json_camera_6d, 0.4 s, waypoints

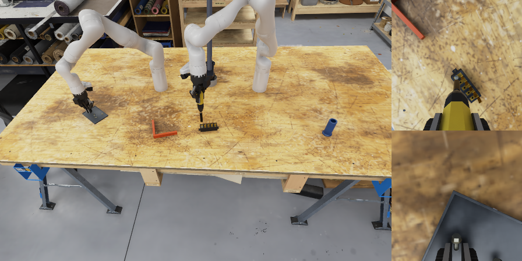R -667 -131 1460, 6 68 73, 96 18 -24, 10. L 21 -164 1154, 7 68 73, 53 -64 55, 31. Camera 965, -5 -69 -73
{"right": {"position": [-0.667, -0.131, 1.460], "rotation": [0.291, -0.708, 0.644, 0.955, 0.175, -0.239], "gripper": 0.010}, "left": {"position": [0.021, -0.164, 1.154], "rotation": [-0.843, -0.352, 0.406, 0.533, -0.643, 0.549], "gripper": 0.031}}

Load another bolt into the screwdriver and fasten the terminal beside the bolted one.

{"right": {"position": [-0.666, -0.129, 1.463], "rotation": [0.291, -0.707, 0.644, 0.955, 0.175, -0.239], "gripper": 0.000}, "left": {"position": [0.021, -0.165, 1.153], "rotation": [-0.843, -0.352, 0.406, 0.533, -0.643, 0.549], "gripper": 0.021}}
